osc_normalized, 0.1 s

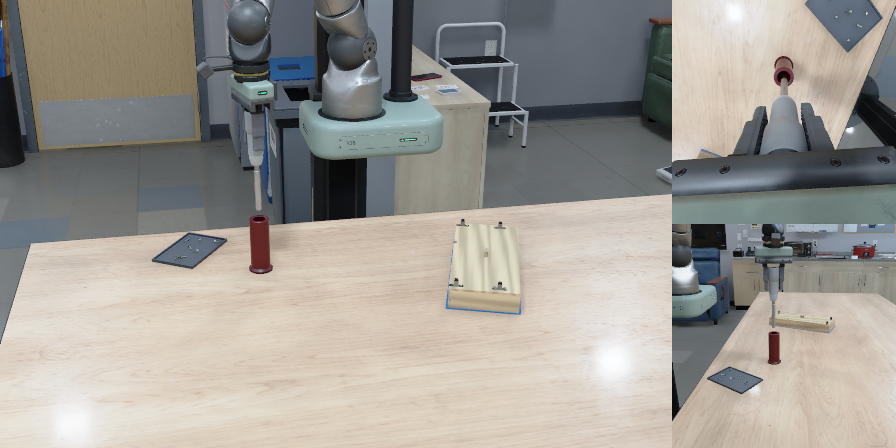R 465 -278 270, 0 1 -100, -97 -25 0, 35. Base. Camera 2040 -420 771, -90 17 -39, 19 98 0

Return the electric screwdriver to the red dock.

[0.000, 0.000, -0.056, 0.000, 0.000, 0.000, 0.54, 0.000, 0.000, 0.000]
